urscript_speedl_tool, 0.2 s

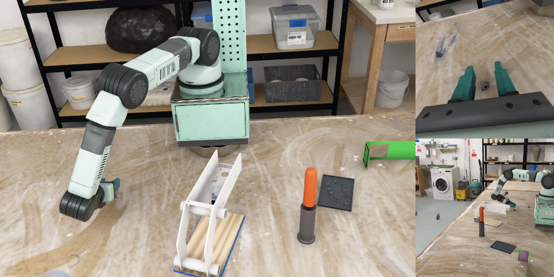R -366 761 975, 9 42 90, 100 0 -9, 37. Camera 1579, -4 54 84, 100 8 0

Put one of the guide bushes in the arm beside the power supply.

speedl(in_tool([-0.007, -0.005, -0.027, 1.01, 0.01, -0.48]), a=5)
rq_move(155)
